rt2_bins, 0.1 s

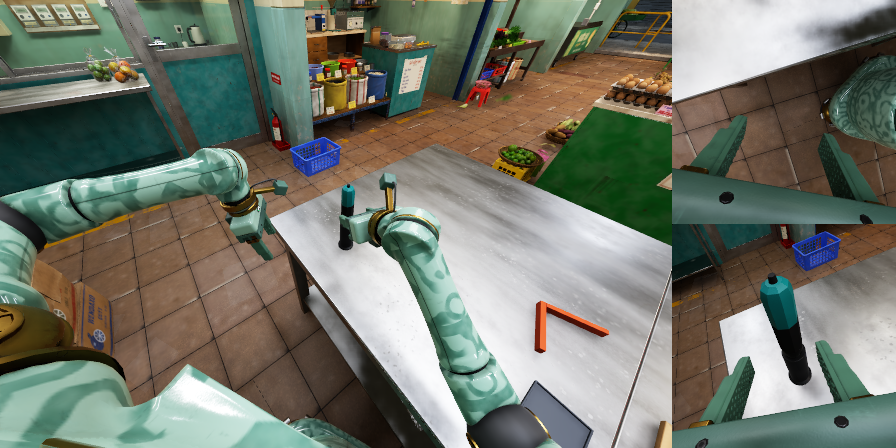R 544 140 186, 60 60 -53, 71 -71 0, 62. L 422 322 136, 10 -18 -98, -87 -50 0, 72. Base. Head 23 46. Camera 162 32 561, 64 27 -72, 39 -92 0

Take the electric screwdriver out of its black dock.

0 134 133 124 128 128 128 112 128 128 128 128 128 128 89 128 128 128 128 128
